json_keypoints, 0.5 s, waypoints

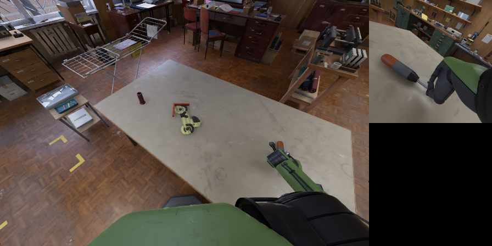R 285 -579 805, 10 -22 -97, -25 -95 19, 0, tips 18 41 106, 19 54 107, 6 45 64, -10 43 57. Base. Head -5 54. Camera 123 -7 1504, 59 -5 -81, -9 -100 0
{"arm": {"points": [272.9, -553.3, 921.2, 287.0, -569.9, 802.8, 282.1, -588.9, 806.6], "thumb": [18.2, 41.1, 105.7], "index": [19.0, 53.8, 107.3], "middle": [6.5, 45.0, 64.0], "ring": [-9.9, 42.6, 56.6]}, "base": [0.0, 0.0, 0.000], "head": [-0.086, 0.941]}

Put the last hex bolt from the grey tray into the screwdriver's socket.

{"arm": {"points": [212.1, -537.3, 902.2, 229.9, -554.8, 784.4, 223.1, -573.3, 787.8], "thumb": [18.9, 43.9, 104.5], "index": [19.8, 50.9, 105.6], "middle": [6.5, 45.0, 64.1]}}
